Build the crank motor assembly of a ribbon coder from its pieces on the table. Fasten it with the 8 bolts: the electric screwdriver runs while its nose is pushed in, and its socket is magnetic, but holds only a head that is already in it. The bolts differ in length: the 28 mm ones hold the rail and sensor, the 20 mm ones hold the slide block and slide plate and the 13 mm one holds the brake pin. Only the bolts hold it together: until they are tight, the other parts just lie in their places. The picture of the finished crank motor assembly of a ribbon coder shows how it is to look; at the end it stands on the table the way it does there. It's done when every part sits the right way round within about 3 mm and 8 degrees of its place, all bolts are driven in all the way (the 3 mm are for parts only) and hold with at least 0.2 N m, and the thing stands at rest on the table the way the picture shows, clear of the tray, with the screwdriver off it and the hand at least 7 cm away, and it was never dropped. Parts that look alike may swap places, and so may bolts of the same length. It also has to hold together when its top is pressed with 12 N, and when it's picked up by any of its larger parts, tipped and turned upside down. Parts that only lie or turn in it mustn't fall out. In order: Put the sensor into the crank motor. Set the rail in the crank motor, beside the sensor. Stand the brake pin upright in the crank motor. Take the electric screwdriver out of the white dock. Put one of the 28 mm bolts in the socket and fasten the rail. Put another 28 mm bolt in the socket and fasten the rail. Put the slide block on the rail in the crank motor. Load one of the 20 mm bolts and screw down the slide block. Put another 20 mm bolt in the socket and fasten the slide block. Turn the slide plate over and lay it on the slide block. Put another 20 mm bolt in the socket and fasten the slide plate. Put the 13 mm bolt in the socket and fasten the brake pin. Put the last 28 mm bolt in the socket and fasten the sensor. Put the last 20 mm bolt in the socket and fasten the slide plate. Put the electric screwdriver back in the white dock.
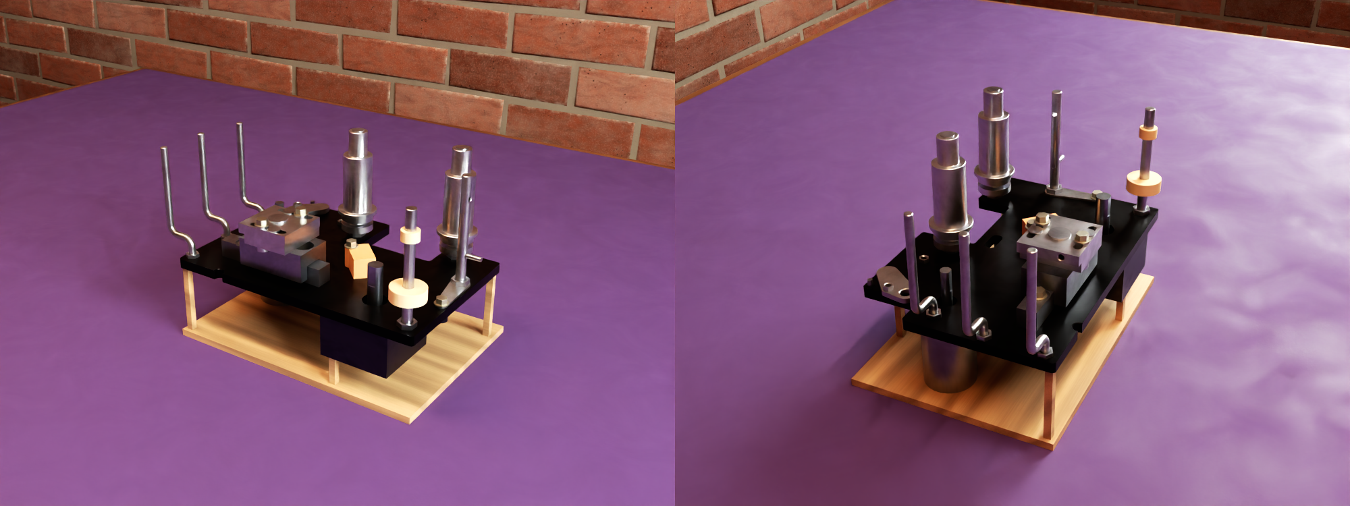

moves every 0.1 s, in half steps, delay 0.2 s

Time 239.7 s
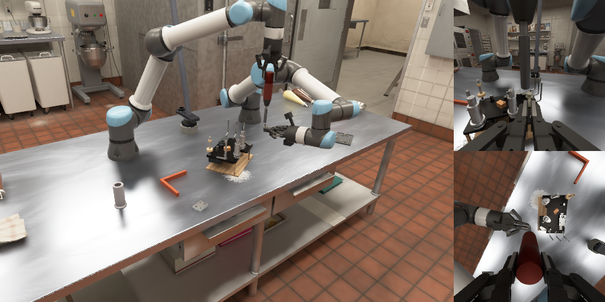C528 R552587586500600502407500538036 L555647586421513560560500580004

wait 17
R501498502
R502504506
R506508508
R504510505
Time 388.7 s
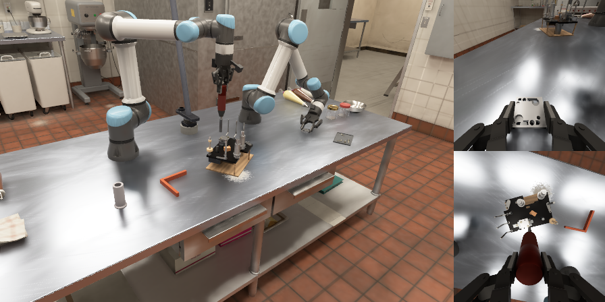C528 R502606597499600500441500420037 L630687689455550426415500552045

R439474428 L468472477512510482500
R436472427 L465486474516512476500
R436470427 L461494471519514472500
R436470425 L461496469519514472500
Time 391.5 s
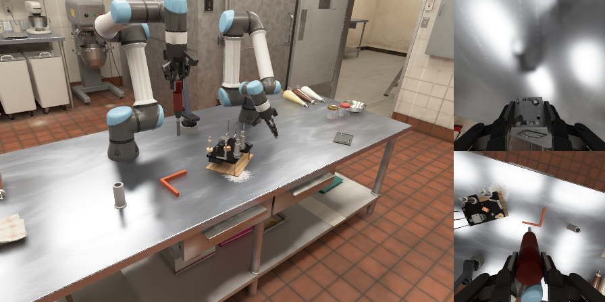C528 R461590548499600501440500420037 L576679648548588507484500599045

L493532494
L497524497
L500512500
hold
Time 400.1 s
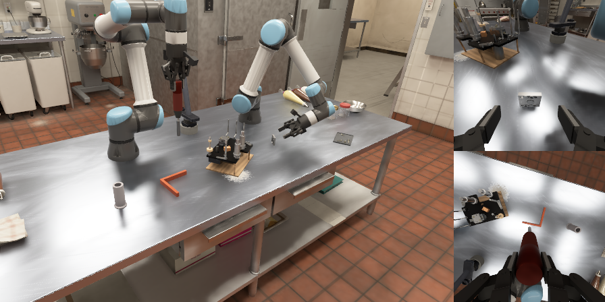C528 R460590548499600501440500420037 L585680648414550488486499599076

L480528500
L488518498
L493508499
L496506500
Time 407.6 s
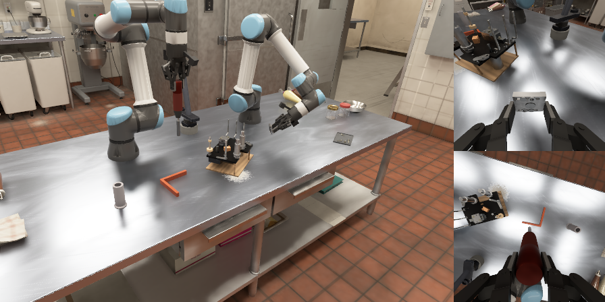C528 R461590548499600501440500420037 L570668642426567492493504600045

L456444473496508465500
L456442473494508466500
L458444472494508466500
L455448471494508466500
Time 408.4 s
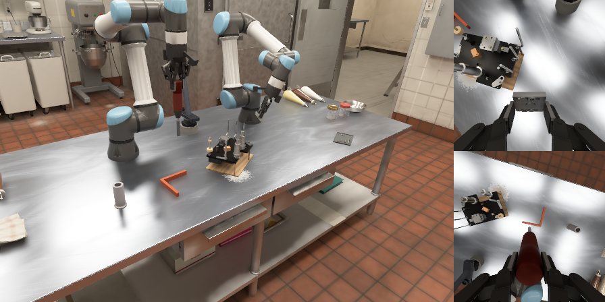C528 R460590548499600501440500420037 L551645630467594494510510599045

L438482457494510466500
L436494458494510466500
L436504458494508466500
L438512457494508466500
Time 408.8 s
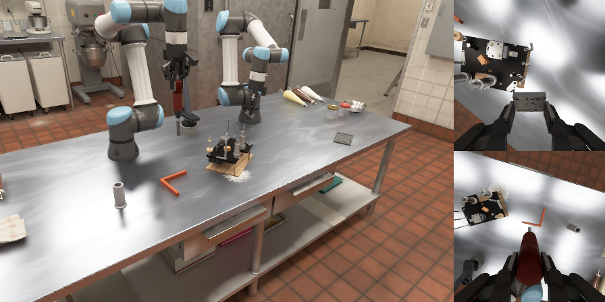C528 R461590548499600501440500420037 L536640620496600492521508597045

L440522460494510466500
L438528461494510466500
L440530460494510466500
L443530463495508467500
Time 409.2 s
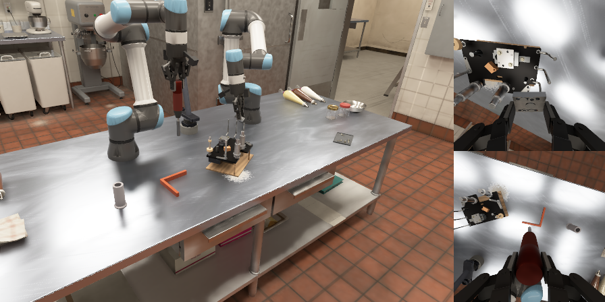C528 R460590548499600501440500420037 L523644610522597488529505595045

L449530467496508469500
L461530475498508475500
L472532481497506482500
L482534488498502490500
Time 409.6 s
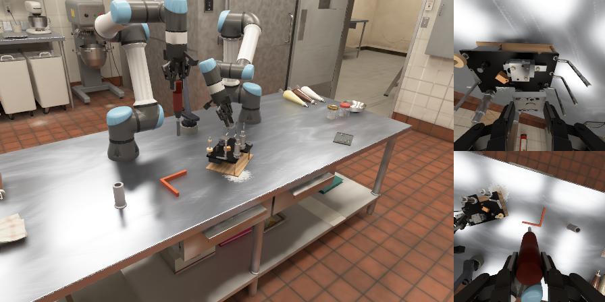C528 R461590548499600501440500420037 L511650603543589483536500593045

L488538492
L491534495
L496528500
L500516500
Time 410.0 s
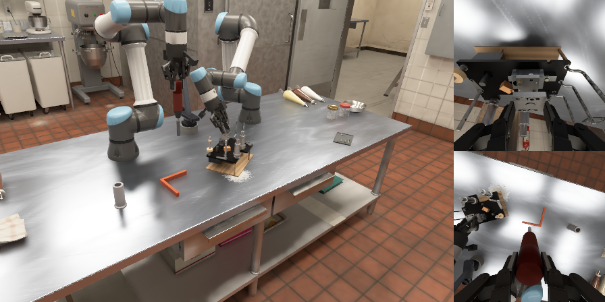C528 R460590548499600501440500420037 L508658601547586482537499593045

hold
hold
hold
hold
hold
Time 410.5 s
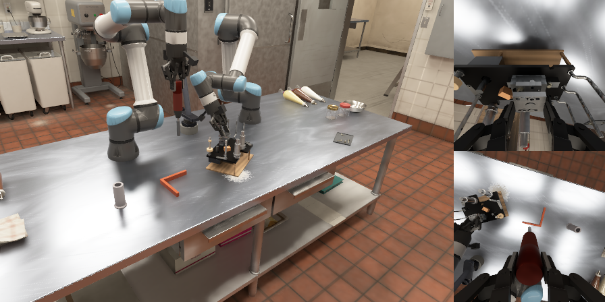C528 R460590548499600501440500420037 L508660601547587482537500593045

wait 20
L500504500501500502500
L500510500502500504500
L500512500
L500512500
L501510502
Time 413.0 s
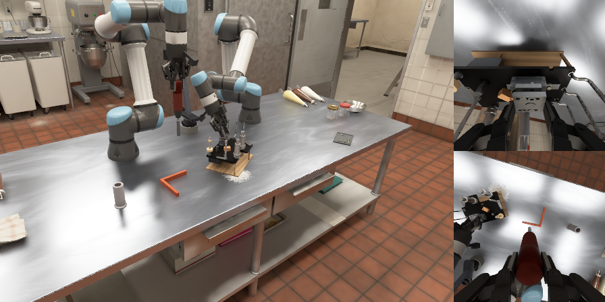C528 R460590548499600501440500420037 L508661601545587483537499593045

L501508502
hold
hold
hold
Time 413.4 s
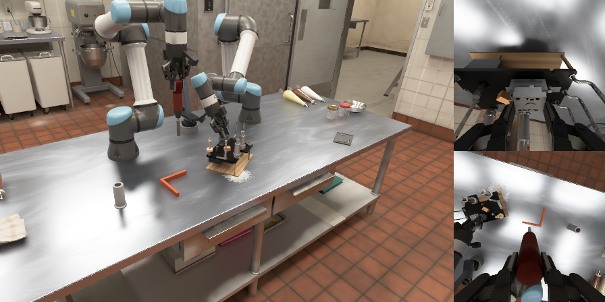C528 R460590548499600501440500420037 L508663601545587482537500593045

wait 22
L502506499
L502508499503502501500
hold
hold
hold
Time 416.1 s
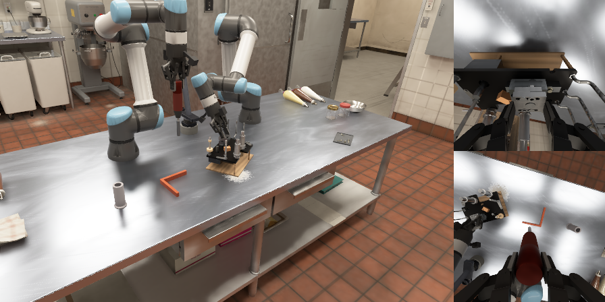C528 R460590548499600501440500420037 L508663601545588483537499593045

L500506500
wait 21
L500506500500500500514
L500506500500500500509
hold
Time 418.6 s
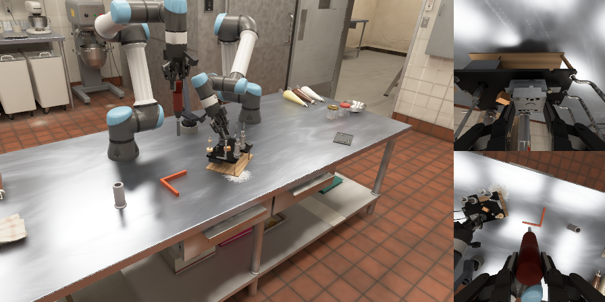C528 R460590548499600501440500420037 L508663601545588483537499593048

hold
hold
hold
hold
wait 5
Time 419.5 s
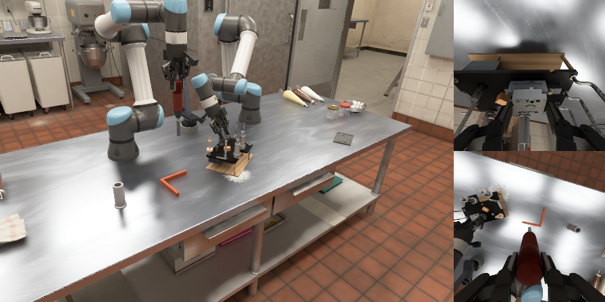C528 R460590548499600501440500420037 L508664601545588483537499593054

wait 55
L501494502
L497474503
L501456506500504500480
L521450508502510499500
L545458509504518498500
L562476508506528499500
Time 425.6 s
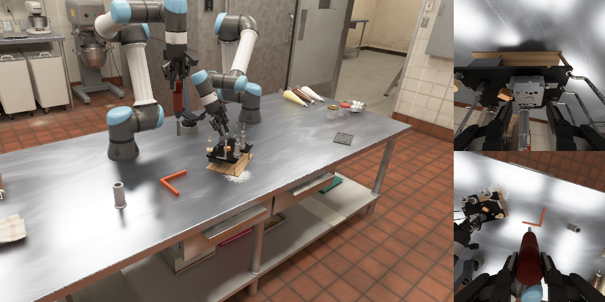C528 R461590548499600501440500420037 L509657602544588482540499592037

L573494508506534499500
L579500506506534498500
L580500505506534498500
L581500507507536497500
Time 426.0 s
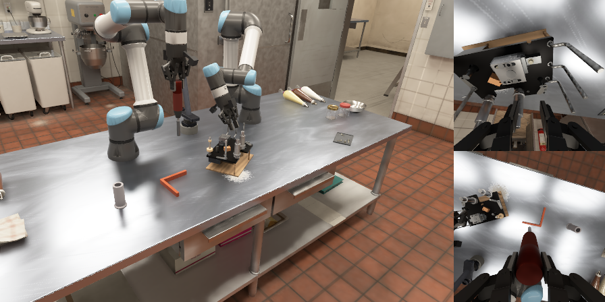C528 R460590548499600501440500420037 L523653604540589476559495581034

L579502508507536497500
L581502507506536498500
L580500505506536498500
L580500505506536498500
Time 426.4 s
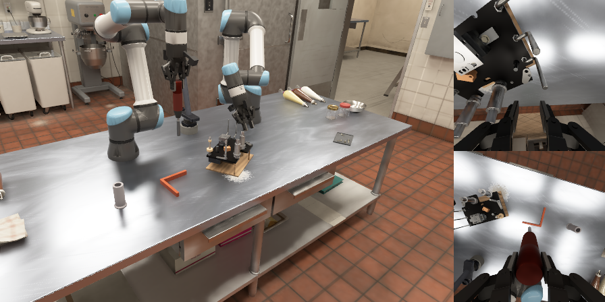C528 R460590548499600501440500420037 L541653605534589471578491562034

L581498507506534498500
L583498506507534497500
L583500506507536497500
L582502509506536499500
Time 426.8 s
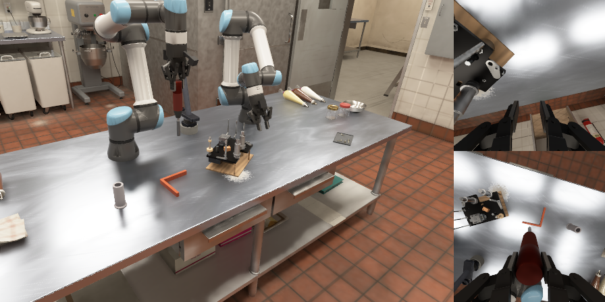C528 R460590548499600501440500420037 L557653607527590467591488541034

L581502511506536498500
L581504511507536497500
L579506512507534497500
L577508517506534498500
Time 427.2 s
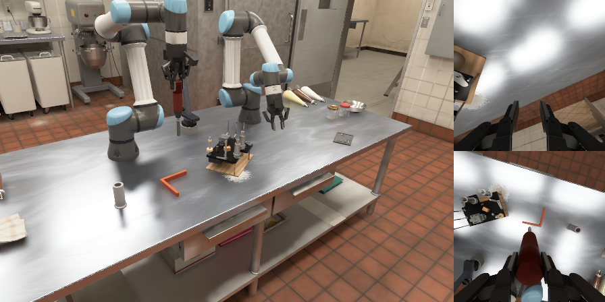C528 R460590548499600501440500420037 L577654609517592465598486510034

L576508520506536498500
L577510522508536499500
L575512527508534499500
L572516532506534498500
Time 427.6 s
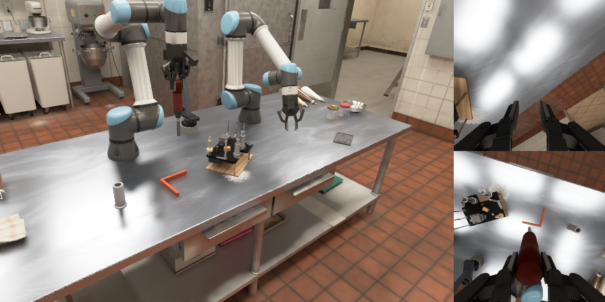C528 R460590548499600501440500420037 L594655612509594466597485483034

L571516535506536498500
L568516536507536497500
L564516538507536497500
L567518541507534497500
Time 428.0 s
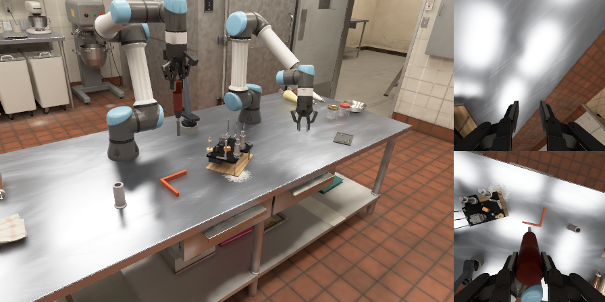C528 R460590548499600501440500420037 L610659620500595469589485457034

L568520543508534499500
L566522542508536499500
L566522542507536497500
L564522544507536497500
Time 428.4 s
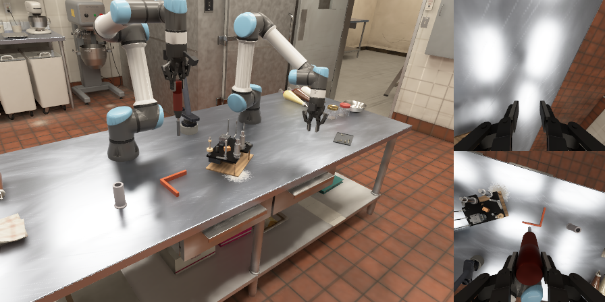C528 R460590548499600501440500420037 L624663628494596474574487434034

L564522544506536498500
L564522542506536499500
L566522542508534499500
L566522542507534497500
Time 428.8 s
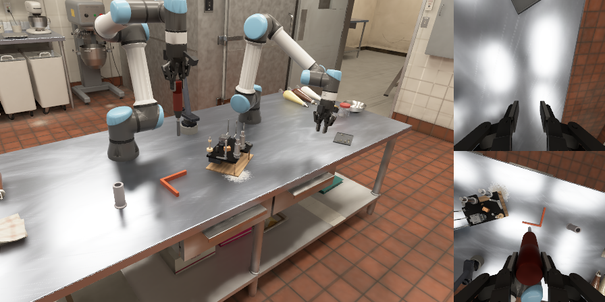C528 R460590548499600501440500420037 L637667637489597480555489417034

L564522542507536497500
L564520544507536497500
L565520546507536497500
L563522545508534499500
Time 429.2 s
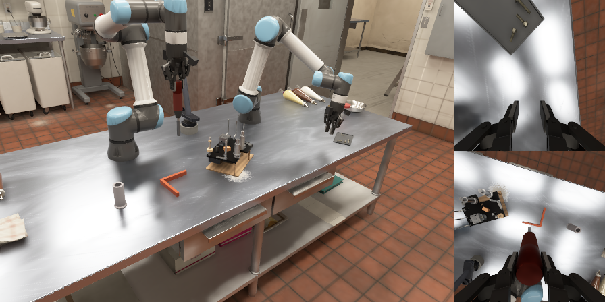C528 R460590548499600501440500420037 L651672646486598488531493405034

L557522541506532498500
L549518533506526498500
L539512525506520498500
L528508519504516498500
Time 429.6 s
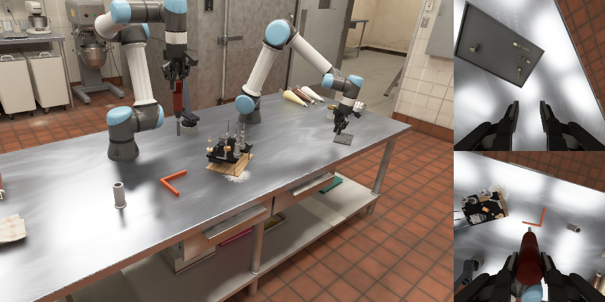C528 R460590548499600501440500420037 L666677657485599497502498400034

L516504513502510499500
L507502506
hold
hold
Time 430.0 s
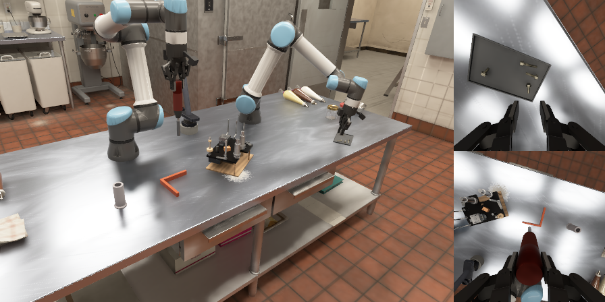C528 R461590548499600501440500420037 L671679661485599501492500400034

hold
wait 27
L500506500500500500477
L498520501
L496534500
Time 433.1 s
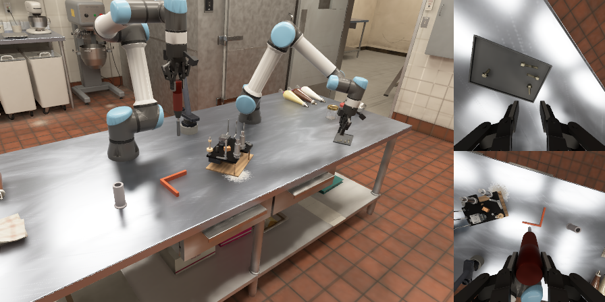C528 R460590548499600501440500420037 L671679661486599501492500400034

L494536501
L496530500
L498520501
L498512501
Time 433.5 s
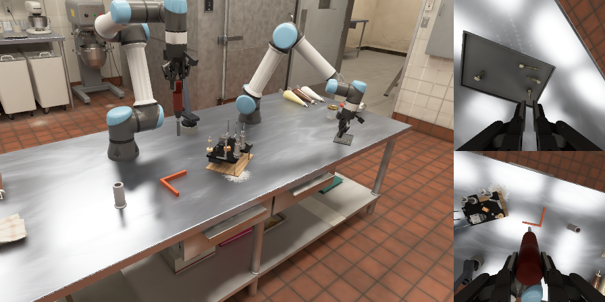C528 R460590548499600501440500420037 L670685661485599501492500400011

L500508500
L502508499
hold
hold
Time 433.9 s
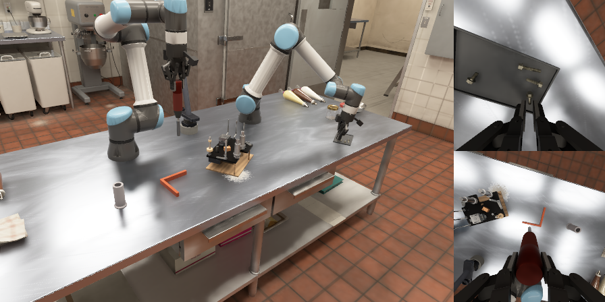C528 R460590548499600501440500420037 L670688661485599501492500400011

L501500502
L501500502500500500497
L500500504
L501500506
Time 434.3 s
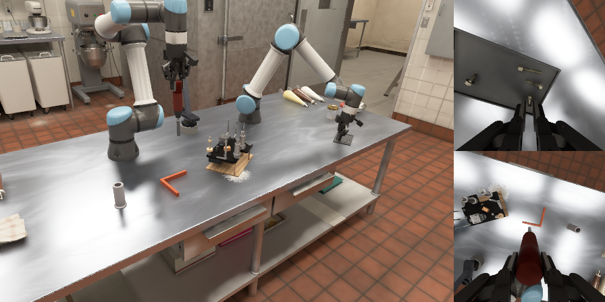C528 R460590548499600501440500420037 L670689661486599501492500400011

L501500508
L501500506
hold
L501500502500500500505
